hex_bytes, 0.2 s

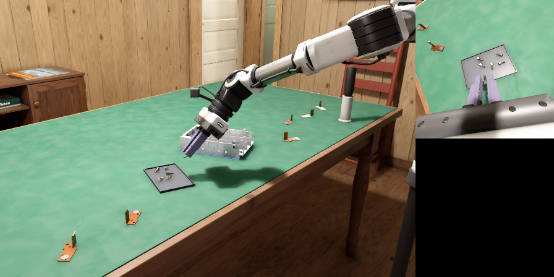R -51 392 955, -62 75 -24, -31 5 95, 11. Base. Camera 1224, 0 35 94, 100 0 0

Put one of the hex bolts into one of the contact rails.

79F8FF61B80C7558BEFF5800800800
